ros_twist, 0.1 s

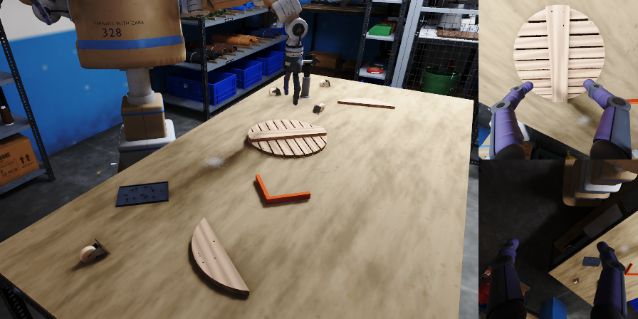R 274 -303 439, 0 0 -100, 0 100 0, 126, tips 0 -74 146, 0 74 147. L 429 552 173, 0 0 -100, 100 -4 0, 84, tips 0 50 146, 0 -50 147. Base. Camera 1530 97 606, -84 20 -51, 23 97 0

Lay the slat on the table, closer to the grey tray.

right_twist: {linear: {x: 0.000, y: 0.000, z: 0.000}, angular: {x: 0.00, y: 0.00, z: 0.00}}
right_gripper: {position: 0.126}
right_thumb: {thumb_x: 0.000, thumb_y: 0.000, thumb_z: 0.000}
right_index: {index_x: 0.000, index_y: 0.000, index_z: 0.000}
left_twist: {linear: {x: 0.001, y: -0.013, z: -0.174}, angular: {x: 0.00, y: 0.00, z: 0.00}}
left_gripper: {position: 0.084}
left_thumb: {thumb_x: 0.000, thumb_y: 0.000, thumb_z: 0.000}
left_index: {index_x: 0.000, index_y: 0.000, index_z: 0.000}
cmd_vel: {linear: {x: 0.000, y: 0.000}, angular: {z: 0.00}}
